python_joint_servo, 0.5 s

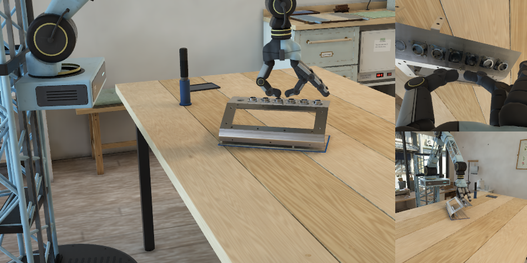R joints -6 35 -5 104 4 39 9, 728 22 134, 4 -1 -100, 98 -17 4, 9, tips 0 -17 157, 30 125 157, 0 15 160, -30 125 157. Torso joints 464. Camera 408 -1680 579, 3 95 -31, 100 -4 -3
arm.servo_j([-0.105, 0.609, -0.090, 1.814, 0.070, 0.679, 0.154])
arm.gripper.move(0.009)
arm.move_thumb(0.000, -0.017, 0.157)
arm.move_index(0.030, 0.125, 0.157)
arm.move_middle(0.000, 0.015, 0.160)
arm.move_ring(-0.030, 0.125, 0.157)
torso.move(0.464)

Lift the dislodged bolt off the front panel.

arm.servo_j([-0.107, 0.615, -0.091, 1.817, 0.068, 0.665, 0.155])
arm.gripper.move(0.006)
arm.move_thumb(0.000, -0.017, 0.158)
arm.move_index(0.030, 0.122, 0.160)
arm.move_middle(0.000, 0.013, 0.159)
arm.move_ring(-0.030, 0.122, 0.159)
